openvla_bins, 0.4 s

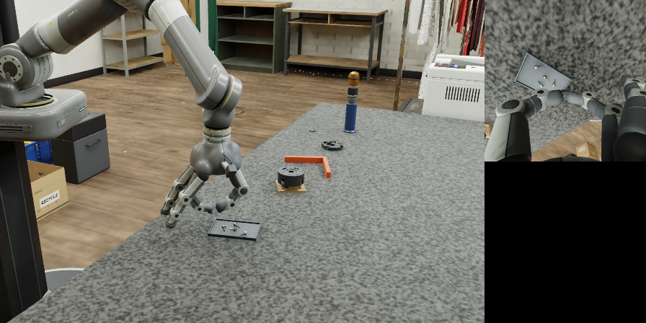R -64 111 1151, -5 92 39, -94 8 -32, 5, tips 0 -16 158, 30 105 171, 0 12 160, -30 105 171. Base. Camera 1339, 0 -93 -36

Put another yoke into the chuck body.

159 109 165 123 43 92 1 128 128 128 128 128 128 128 128 128 128 128 128 128 128 128
